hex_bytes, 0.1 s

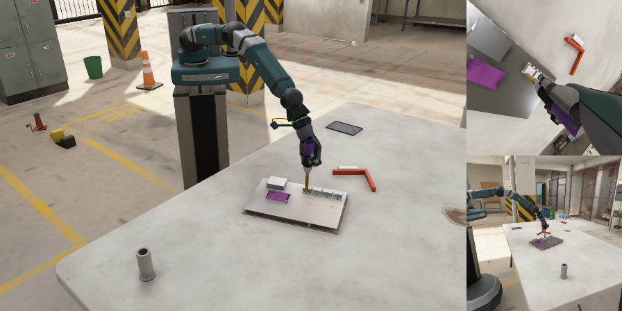R 225 657 1109, -10 51 -85, 72 63 29, 0, tips 72 92 78, 22 50 84, 5 42 72. Base. Camera 815, -2 48 88, 100 4 0

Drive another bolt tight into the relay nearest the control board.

802807808800800800FFF800800800800800800800800800800800800
